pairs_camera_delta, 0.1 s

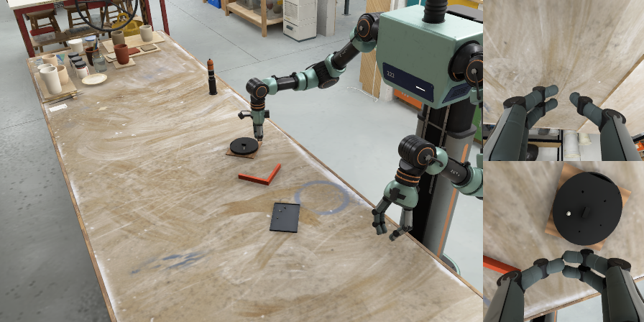R 75 -95 1949, 6 82 56, -6 -56 83, 0, tips 0 -7 129, 12 8 130, -12 5 130. L 395 191 1234, -21 92 32, 61 38 -69, 17, tips 0 18 146, 12 -16 146, -12 -16 146. Base. Camera 1108, -6 -82 -57

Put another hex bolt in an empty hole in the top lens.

R: position x=+0 y=+0 z=-1 rotation rx=+0.1 ry=-0.1 rz=+0.1 thumb thumb_x=+0 thumb_y=+0 thumb_z=-1 index index_x=+0 index_y=-1 index_z=+0 middle middle_x=+0 middle_y=-1 middle_z=+0 | L: position x=+0 y=+1 z=+0 rotation rx=+0.2 ry=+0.0 rz=+0.0 grip=+1 thumb thumb_x=+0 thumb_y=+0 thumb_z=+0 index index_x=+0 index_y=+1 index_z=+0 middle middle_x=+0 middle_y=+0 middle_z=+0 | base forward=+1 left=-31 turn_left=+0.0
